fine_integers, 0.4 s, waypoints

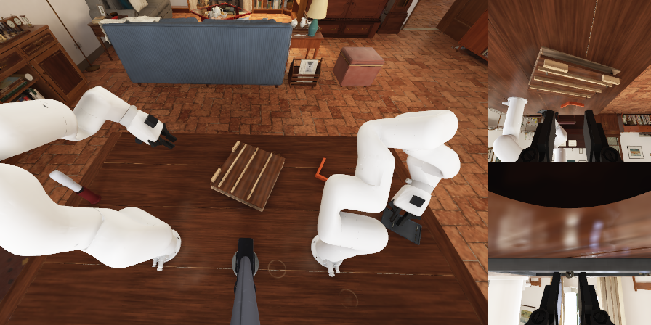R 186 -655 31, -64 42 -64, -56 -83 0, 17. L 414 328 250, 0 -64 -77, 100 0 0, 30. Camera -87 2 799, 59 2 -81, 3 -100 0
18592,-65536,3067,-25322,7695,11782,1693,41421,32798,25000,18182,18197,-6636,2957

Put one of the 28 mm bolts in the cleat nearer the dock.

18625,-65503,2968,-25313,7674,11776,741,41429,32781,25006,18181,18199,-6635,2956
